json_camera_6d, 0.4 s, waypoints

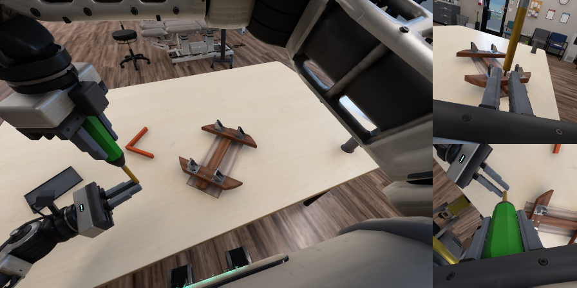R -204 0 280, 0 64 77, 0 -77 64, 33. L -211 108 399, 80 -46 38, 60 62 -51, 12. Base. Head -15 50. Camera 519, 0 -64 -77
{"right": {"position": [-0.204, 0.000, 0.280], "rotation": [-1.000, -0.002, -0.003, -0.001, -0.766, 0.642], "gripper": 0.033}, "left": {"position": [-0.211, 0.108, 0.399], "rotation": [-0.001, -0.641, -0.768, 0.596, 0.617, -0.515], "gripper": 0.012}, "base": [0.000, 0.000, 0.000], "head": [-0.262, 0.874]}

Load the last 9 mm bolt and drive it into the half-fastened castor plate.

{"right": {"position": [-0.174, -0.010, 0.299], "rotation": [-1.000, -0.008, 0.003, 0.008, -0.766, 0.642], "gripper": 0.023}, "left": {"position": [-0.226, 0.110, 0.386], "rotation": [-0.003, -0.644, -0.765, 0.595, 0.614, -0.519], "gripper": 0.012}, "base": [0.000, 0.000, -0.001], "head": [-0.262, 0.874]}
